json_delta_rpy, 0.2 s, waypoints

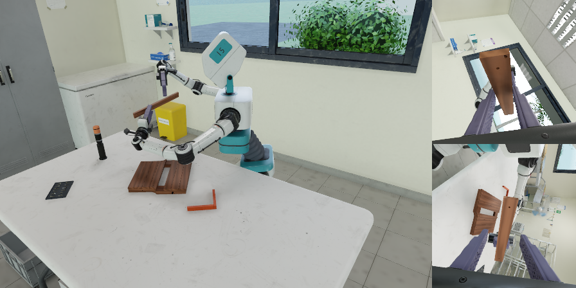R 483 -57 353, -27 87 -41, -14 39 91, 66. L 523 124 286, 1 -92 40, -13 40 91, 35. Base. Camera -118 1760 875, 14 -89 -44, -99 -14 -4

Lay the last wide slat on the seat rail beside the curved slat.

{"right": {"position": {"x": 0.1, "y": 5.1, "z": -2.0}, "grip": 0.45}, "left": {"position": {"x": -0.1, "y": -0.1, "z": 0.2}, "rotation": {"roll": -0.1, "pitch": 0.0, "yaw": 0.0}, "grip": 0.16}}
